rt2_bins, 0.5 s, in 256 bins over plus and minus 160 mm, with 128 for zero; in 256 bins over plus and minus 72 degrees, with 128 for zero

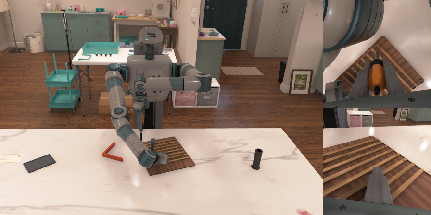R 592 48 790, -76 46 -46, 51 86 0, 0. L 495 -84 927, 0 0 -100, -93 36 0, 27. Base. Camera 1933 -155 1775, -88 12 -45, 12 99 3

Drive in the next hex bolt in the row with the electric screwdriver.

0 128 128 128 128 128 128 255 136 132 130 128 128 128 222 128 128 128
